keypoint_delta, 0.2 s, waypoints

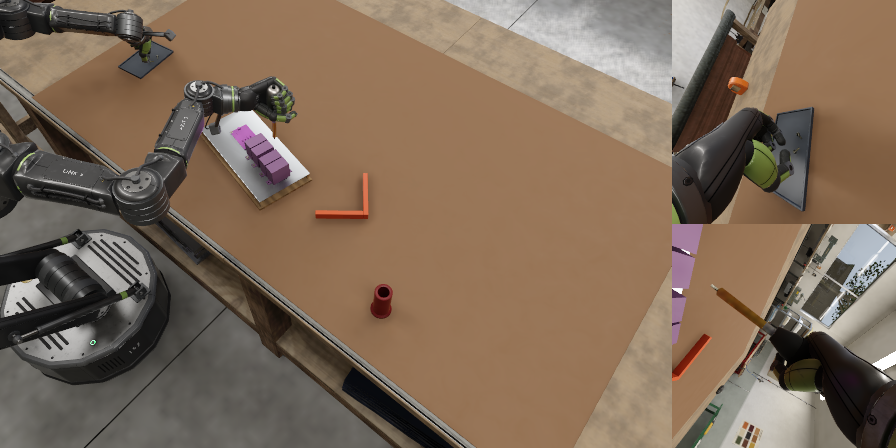R -96 890 878, 87 18 -46, 46 6 89, 0, tips 36 63 103, 20 36 70, 6 35 69, -9 31 65, -22 30 61. L -591 1083 1320, -21 98 3, 6 4 -100, 1, tips 18 -35 106, 18 -58 107, 6 -44 74, -10 -40 66, -21 -39 60. Base. Camera 1863, 0 84 54, 100 0 0

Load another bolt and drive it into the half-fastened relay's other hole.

R512543484501476495501478494t499502499i502507486m500508488r499511490l500510489 L500500500501500495500500503t500500500i500500500m500500500r500500500l500500500 B500500500
